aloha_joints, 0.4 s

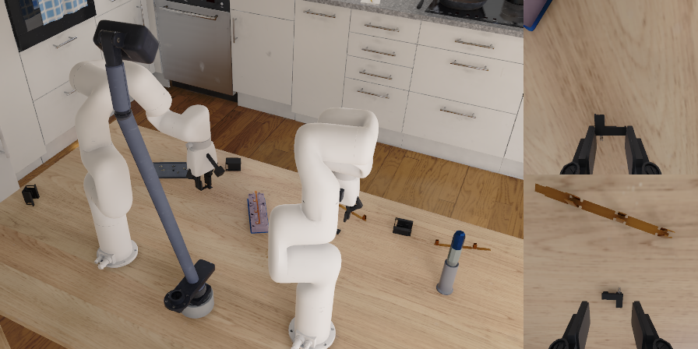R joints 29 9 -18 134 8 39 5, 482 -240 73, -4 3 -100, 0 -100 -3, 47. L joints 28 2 -15 145 5 35 -99, 430 241 66, -4 -3 -100, -95 31 3, 32. Camera -847 -647 1240, 71 37 -60, 46 -89 0
[0.489, 0.027, -0.267, 2.537, 0.082, 0.610, -1.735, 0.36, 0.512, 0.164, -0.315, 2.341, 0.142, 0.684, 0.085, 0.53]

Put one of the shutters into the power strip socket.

[0.539, 0.034, -0.203, 2.398, 0.058, 0.733, -1.816, 0.01, 0.513, 0.164, -0.315, 2.341, 0.141, 0.684, 0.086, 0.53]
